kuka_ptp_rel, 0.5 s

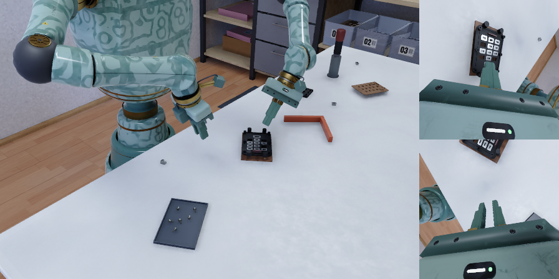R joints 81 47 -96 112 -118 70 -31, 418 -129 886, 0 34 -94, 97 -22 -8, 16. L joints 81 38 -107 86 -78 52 -36, 471 108 832, -10 -56 -82, -77 -48 42, 0. Torso joints 338. Base. Camera 1016 -773 1446, -55 62 -55, 75 66 0

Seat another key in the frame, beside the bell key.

R: PTP_REL {A1 -1.49, A2 -27.99, A3 -1.27, A4 -19.36, A5 -11.10, A6 15.21, A7 38.20}
L: PTP_REL {A1 -10.88, A2 3.07, A3 12.74, A4 -8.85, A5 11.20, A6 9.42, A7 -56.56}
